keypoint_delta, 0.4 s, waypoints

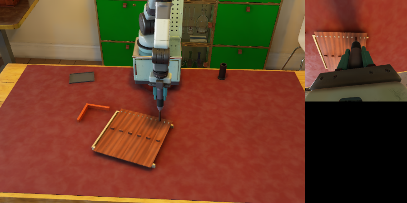R 30 943 1163, 0 100 -2, 99 0 -14, 34. Camera 1129, 0 64 77, 100 1 0

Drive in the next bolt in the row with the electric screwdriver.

R501504500530500495465500504
